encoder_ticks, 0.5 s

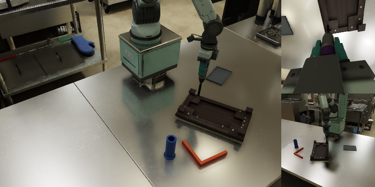R joints 21 30 42 133 -39 31 26, 330 59 195, -2 0 -100, 45 -89 -1, 33. Camera 972 -709 882, -63 42 -65, 56 83 0
2286,2391,2527,3556,1600,2405,2341,33

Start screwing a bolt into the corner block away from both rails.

2271,2392,2513,3560,1586,2394,2358,0
